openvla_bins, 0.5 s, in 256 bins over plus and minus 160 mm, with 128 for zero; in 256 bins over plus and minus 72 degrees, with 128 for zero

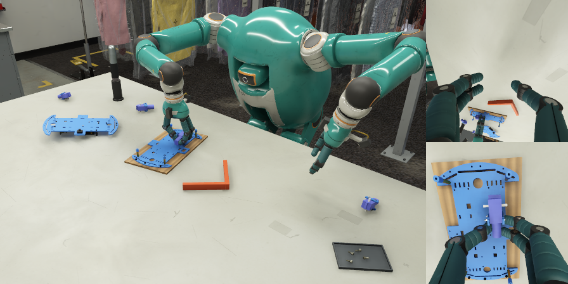R -114 -12 1304, 5 83 56, 89 21 -40, 11, tips 0 -14 145, 12 17 146, -12 12 146. L 273 50 1028, -25 68 69, -40 57 -71, 48, tips 0 33 145, 12 -32 147, -12 -32 147. Base. Camera 651, 0 -88 -48

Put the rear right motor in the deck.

128 128 128 128 128 128 0 128 128 128 128 128 128 128 128 128 170 145 113 126 98 87 96 128 128 128 128 128 128 128 128 128 128 128 128
